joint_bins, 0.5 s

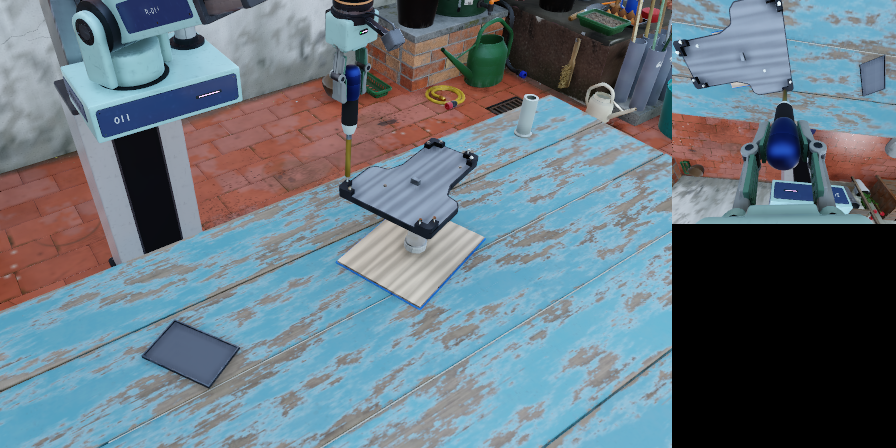R joints -22 111 87 87 1 -113 12, 589 226 399, -3 0 -100, 18 -98 -1, 34. Torso joints 665. Base. Camera 1347 -303 878, -64 42 -65, 55 83 0

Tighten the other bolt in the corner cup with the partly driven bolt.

128 128 128 128 128 128 128 0 128 128 128 128
